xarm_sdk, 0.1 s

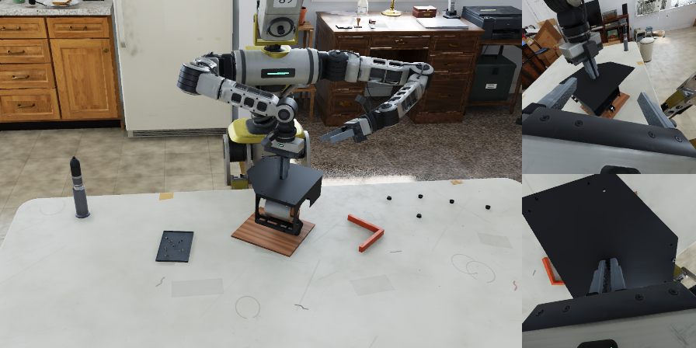R 453 -44 205, 0 0 -100, -61 -79 0, 7. L 374 119 276, 11 -95 -30, -91 2 -41, 110. Base. Camera 1886 -377 1037, -85 16 -49, 17 99 3
right.set_servo_cartesian([452.8, -44.3, 205.0, -179.9, -0.1, -37.7])
right.set_gripper_position(58)
left.set_servo_cartesian([373.7, 118.8, 276.1, -125.9, -59.7, -141.5])
left.set_gripper_position(850)
base.move(0.0, 0.0, 0.0)

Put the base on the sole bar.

right.set_servo_cartesian([450.6, -44.5, 207.0, -179.8, -0.3, -37.7])
right.set_gripper_position(1)
left.set_servo_cartesian([373.5, 118.9, 276.3, -125.9, -59.7, -141.5])
